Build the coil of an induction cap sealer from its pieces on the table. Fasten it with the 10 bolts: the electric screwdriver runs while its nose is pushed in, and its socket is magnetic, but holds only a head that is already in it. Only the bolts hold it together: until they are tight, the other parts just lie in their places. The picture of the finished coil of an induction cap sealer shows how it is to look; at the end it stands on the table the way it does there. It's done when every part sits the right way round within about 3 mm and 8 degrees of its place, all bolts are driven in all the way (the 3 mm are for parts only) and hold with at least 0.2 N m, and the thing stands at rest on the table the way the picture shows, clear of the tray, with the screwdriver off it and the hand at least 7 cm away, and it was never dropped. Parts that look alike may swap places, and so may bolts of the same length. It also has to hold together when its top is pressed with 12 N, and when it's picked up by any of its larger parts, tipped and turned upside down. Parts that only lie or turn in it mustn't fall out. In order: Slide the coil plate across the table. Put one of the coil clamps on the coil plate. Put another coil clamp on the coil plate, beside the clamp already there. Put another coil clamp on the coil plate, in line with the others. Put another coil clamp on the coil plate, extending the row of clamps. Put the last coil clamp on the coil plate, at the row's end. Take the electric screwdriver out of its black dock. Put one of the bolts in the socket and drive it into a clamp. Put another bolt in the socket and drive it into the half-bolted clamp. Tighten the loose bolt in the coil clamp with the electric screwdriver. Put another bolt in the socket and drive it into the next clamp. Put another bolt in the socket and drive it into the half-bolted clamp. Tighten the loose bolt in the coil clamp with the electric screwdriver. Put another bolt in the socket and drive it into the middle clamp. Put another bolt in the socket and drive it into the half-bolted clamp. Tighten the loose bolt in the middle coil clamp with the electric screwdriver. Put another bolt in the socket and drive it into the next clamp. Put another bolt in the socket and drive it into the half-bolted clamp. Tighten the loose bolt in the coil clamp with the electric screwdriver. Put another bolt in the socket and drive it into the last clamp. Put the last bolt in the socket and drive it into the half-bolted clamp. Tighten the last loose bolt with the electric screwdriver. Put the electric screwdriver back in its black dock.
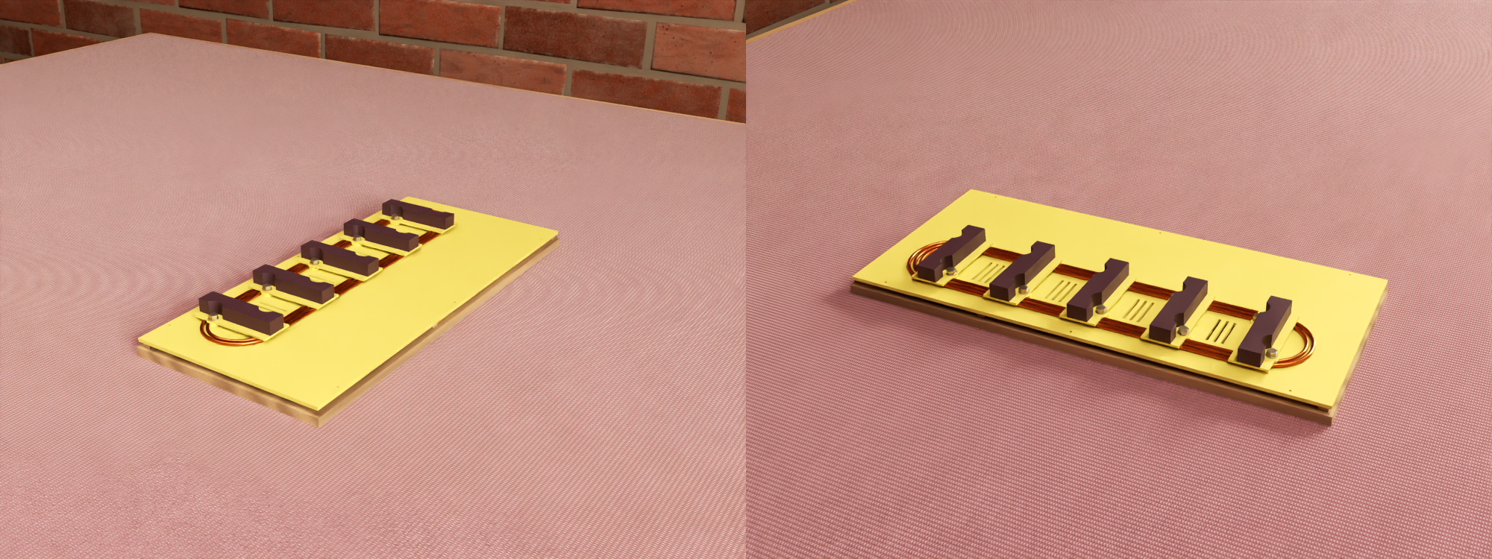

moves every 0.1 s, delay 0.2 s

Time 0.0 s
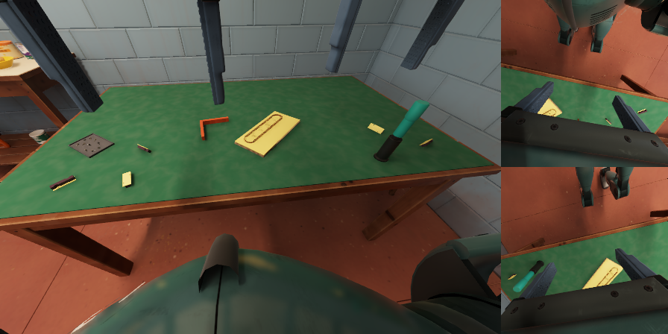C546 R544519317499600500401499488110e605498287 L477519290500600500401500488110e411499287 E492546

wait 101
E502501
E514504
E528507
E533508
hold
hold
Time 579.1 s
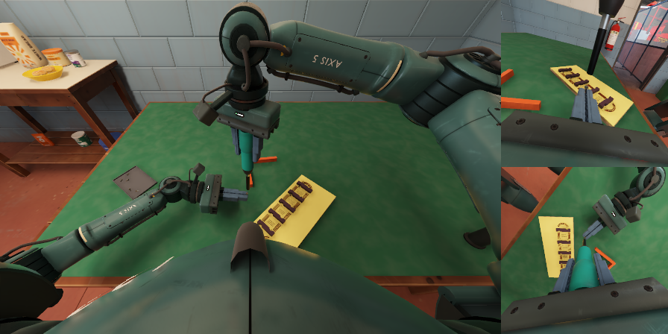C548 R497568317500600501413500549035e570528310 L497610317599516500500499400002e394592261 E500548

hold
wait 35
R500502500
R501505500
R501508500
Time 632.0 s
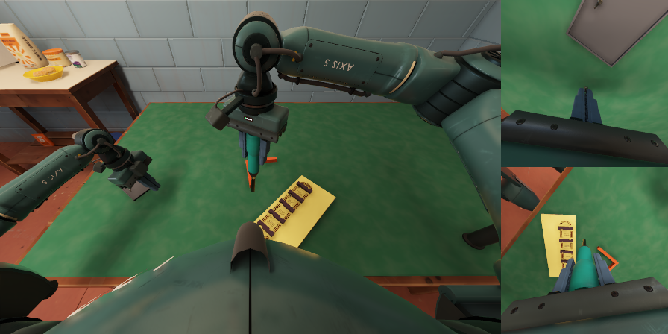C548 R505567318499600500413500550035e580525309 L425618332535594501527489596002e382570260 E500548

L530496494516531487500
R500499500 L529496494518530486500
L529496494520530486500
L529496494522529487500
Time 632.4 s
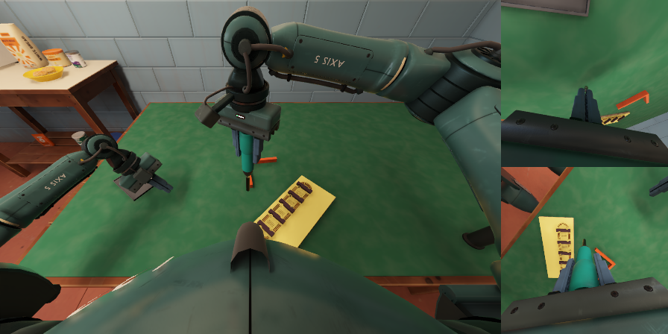C548 R502567318499600500413499550035e577524309 L438616329553585501563460567002e383573259 E500548

L529495494524528487500
L528496494525527487500
L528496494525526487500e510519495
Re500497499 L529495494527524487500
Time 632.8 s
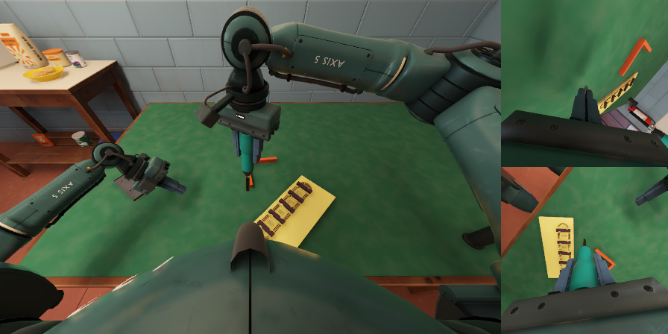C548 R502567318499600500413499550035e577524309 L451614326569572501571432518002e385577256 E500548

L528494494528522486500
L528495494529521487500
L528496494530519487500
L529496493531518486500
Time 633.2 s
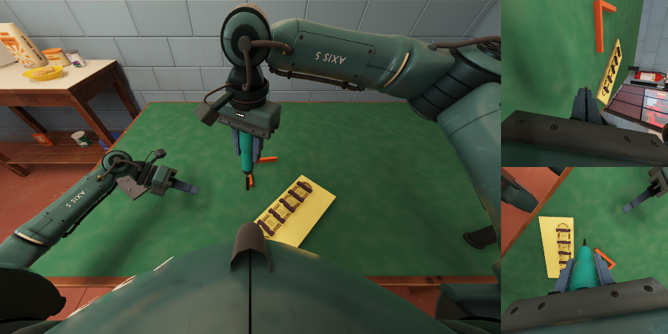C548 R502566318499600500413499550035e577523309 L463611324582557500553423465002e389585254 E500548

L527494494532517487500
R500499500 L527494494533515487500
L527495494534513487500
L528496494534511487500
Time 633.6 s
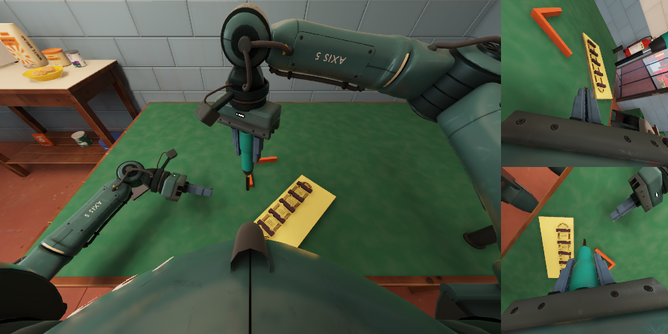C548 R502566318499600500413499550035e577523309 L475609321592539500524443422002e396593252 E500548

L528496494532509487500
L529497495526507490500
L530499497519504493500
L530501498512502496500
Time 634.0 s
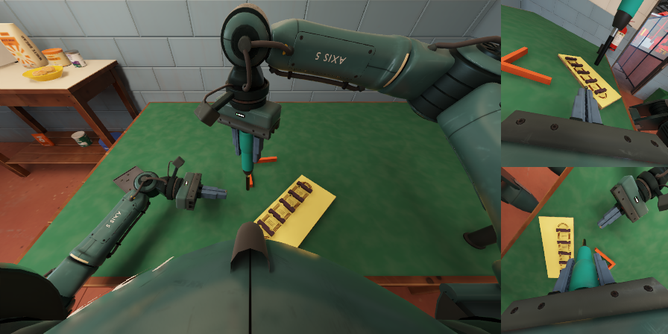C548 R502566318499600500413499550035e577523309 L487607318598521500503484401002e406601249 E500548

L528503498506501498500e520509502
L523503499
L517502500
L509501500
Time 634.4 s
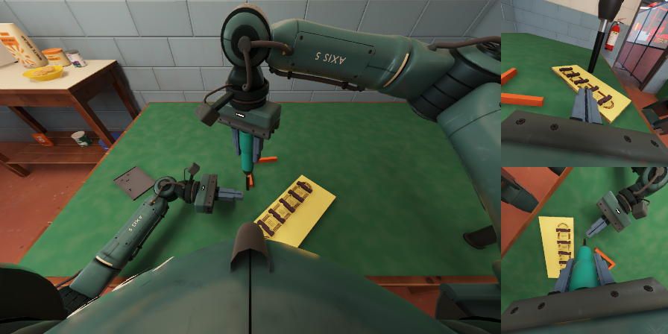C548 R502566318499600500413499550035e577523309 L500608317599515499499499400002e415606249 E500548

hold
L500500500
hold
hold
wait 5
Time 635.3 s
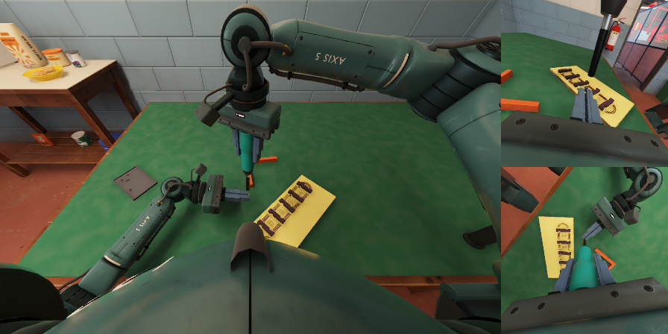C548 R502566318499600500413499550035e577523309 L503608317599516500500499400002e418607250 E500548

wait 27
R501502500
R501505500
R501508501
R501509501
R501508500
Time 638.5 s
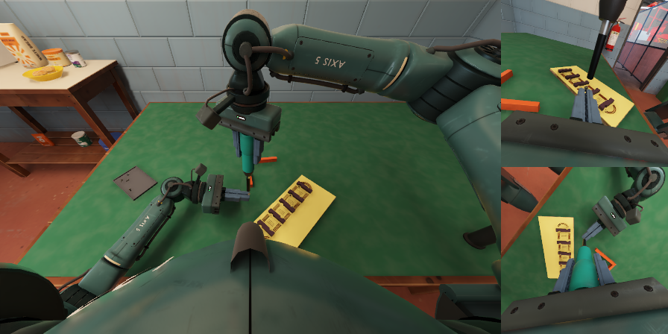C548 R503568318499600500413499550035e577524309 L503608317599516500500499400002e417607250 E500548

R501506500
R500504500
R500504500
R500503500
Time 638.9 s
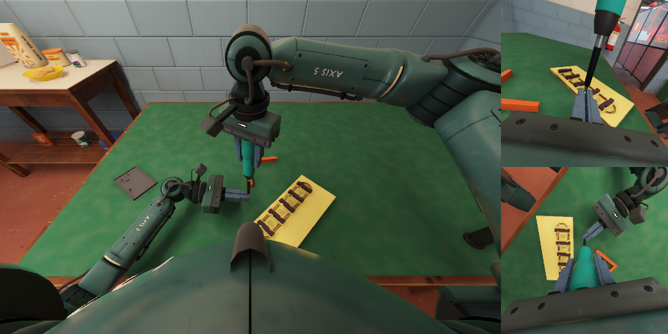C548 R503571318499600500413499550035e578526309 L503608317599516500500499400002e417607250 E500548

R500503500
R500503500
R500504500
R500505500
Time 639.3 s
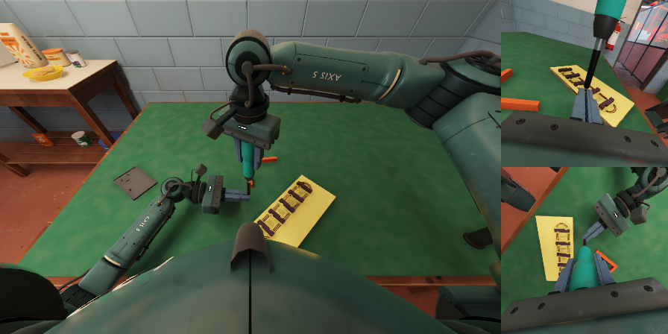C548 R503572318499600500413499550035e578527309 L503609317599516500500499400002e417607250 E500548

hold
R500504500
hold
L500497500501500497500
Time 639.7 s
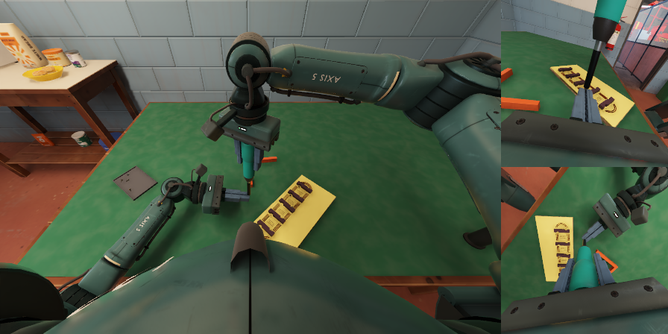C548 R503573318499600500413499550035e578527309 L503609317599516500500499400002e417607250 E500548

L501497500501500494500
L501498500500500493500
L501498500500500493500
L500498500500500493500
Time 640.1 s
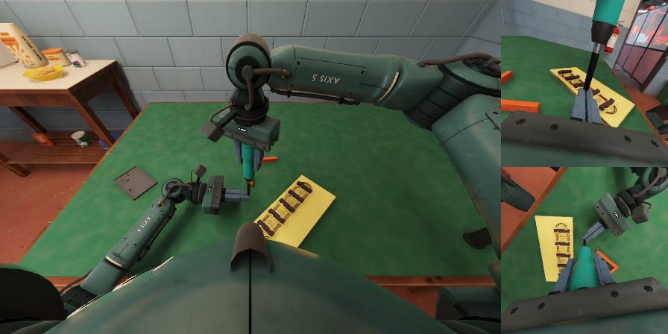C548 R503574318499600500413499550035e578527309 L504609317599512499500500400001e418607249 E500548

L501498500500500494500
L501499500500499496500
hold
hold
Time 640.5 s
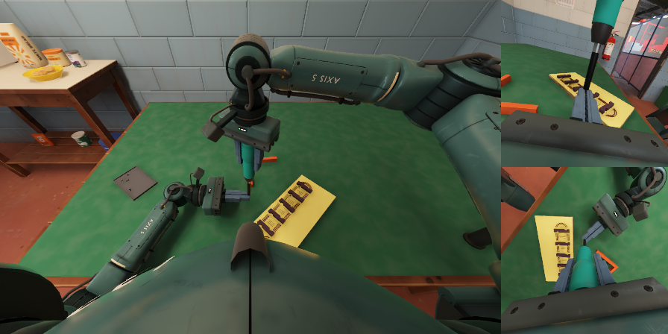C548 R503574318499600500413499550035e578527309 L504609318600504499500500400002e421608248 E500548

L500498500
Re498515502 Le477489510
hold
hold
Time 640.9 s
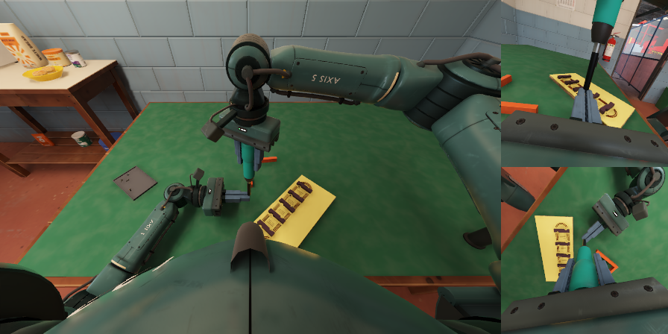C548 R503574318500600500413499550035e578527309 L504609318600503500500499400002e421609247 E500548

R500502499
hold
hold
hold
